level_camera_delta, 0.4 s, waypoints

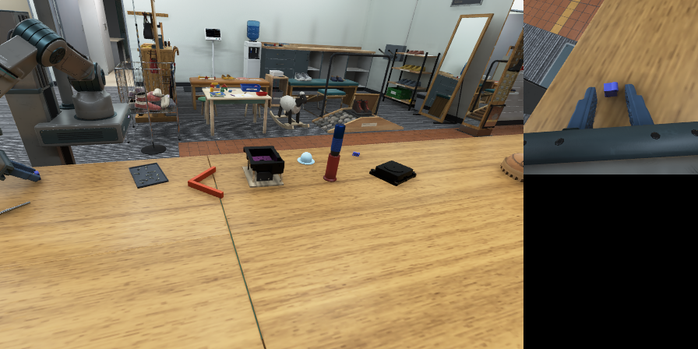R -687 434 738, 39 70 60, 74 14 -65, 35. Base. Camera 458, 3 47 88, 100 -6 0

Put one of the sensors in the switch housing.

R500500500500500500495 B500500500
